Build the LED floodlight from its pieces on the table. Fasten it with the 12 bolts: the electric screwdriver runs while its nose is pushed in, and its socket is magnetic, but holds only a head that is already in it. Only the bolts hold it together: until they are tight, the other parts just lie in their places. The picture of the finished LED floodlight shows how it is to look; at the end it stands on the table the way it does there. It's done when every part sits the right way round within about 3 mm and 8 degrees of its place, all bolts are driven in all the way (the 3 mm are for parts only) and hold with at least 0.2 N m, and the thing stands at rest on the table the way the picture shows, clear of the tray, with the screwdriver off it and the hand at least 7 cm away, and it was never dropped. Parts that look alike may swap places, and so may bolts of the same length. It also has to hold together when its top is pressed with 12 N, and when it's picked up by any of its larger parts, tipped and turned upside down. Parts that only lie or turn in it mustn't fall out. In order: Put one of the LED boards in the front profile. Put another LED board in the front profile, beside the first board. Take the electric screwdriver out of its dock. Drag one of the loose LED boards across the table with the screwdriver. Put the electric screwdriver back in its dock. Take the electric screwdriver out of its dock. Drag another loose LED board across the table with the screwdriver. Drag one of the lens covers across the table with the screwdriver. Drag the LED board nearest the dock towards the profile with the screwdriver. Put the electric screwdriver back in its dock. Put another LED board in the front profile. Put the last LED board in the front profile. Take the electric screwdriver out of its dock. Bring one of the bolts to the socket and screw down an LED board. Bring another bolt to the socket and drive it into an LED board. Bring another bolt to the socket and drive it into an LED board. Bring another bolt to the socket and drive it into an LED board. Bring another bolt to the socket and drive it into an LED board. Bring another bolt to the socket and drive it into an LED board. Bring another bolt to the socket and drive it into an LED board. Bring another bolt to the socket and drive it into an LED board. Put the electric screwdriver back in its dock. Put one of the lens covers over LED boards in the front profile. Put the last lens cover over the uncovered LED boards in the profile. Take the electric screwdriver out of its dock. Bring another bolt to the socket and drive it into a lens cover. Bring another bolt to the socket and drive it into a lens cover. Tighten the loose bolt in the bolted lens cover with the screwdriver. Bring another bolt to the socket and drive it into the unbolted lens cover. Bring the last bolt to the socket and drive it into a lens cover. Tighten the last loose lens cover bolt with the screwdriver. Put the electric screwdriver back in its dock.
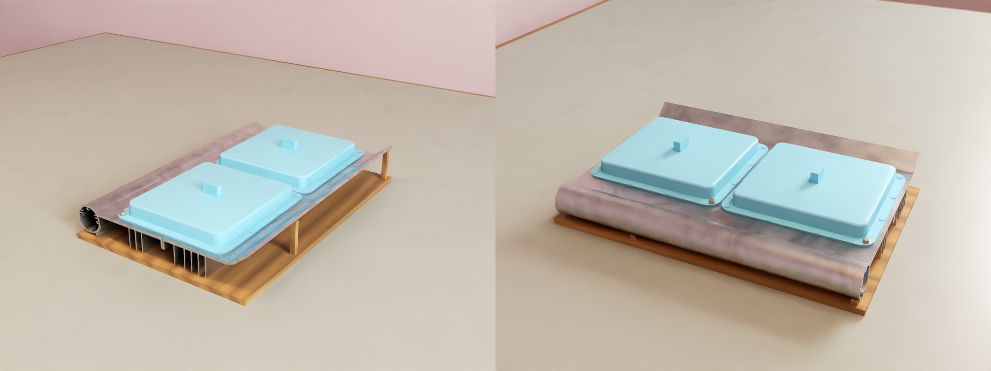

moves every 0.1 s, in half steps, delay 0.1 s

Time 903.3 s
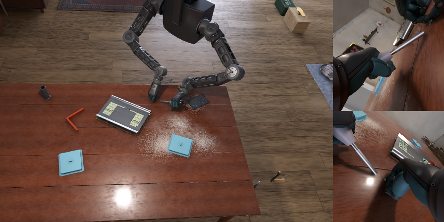C553 R509855536500600500454500411000t517540606i520551607m507544566r490542559e460792626 L546847506495573432570551550000t536437603i519465572m505466571r491469565e634768529

L529472482
L517482489
hold
L498498501
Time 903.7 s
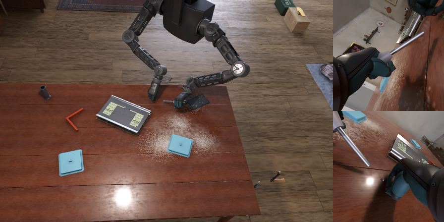C553 R508853536500600500454500411000t517540606i520551607m507544566r490542559e459791626 L551843504495573432570551550000t536437603i519465572m505466571r491469565e641763531

hold
hold
hold
hold
R500496500
